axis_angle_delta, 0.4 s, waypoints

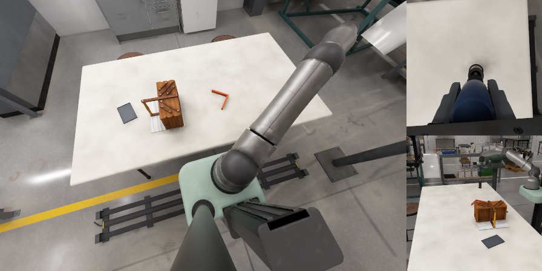R 414 -650 249, 0 -25 -97, -100 0 0, 34. Base. Camera -11 133 803, 39 -11 -91, -28 -96 0

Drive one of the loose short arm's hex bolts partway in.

position: 0.3 1.5 3.9; rotation: -0.59 0.00 -0.81 0.7; gripper: 2.4
base: 0.0 0.0 0.0
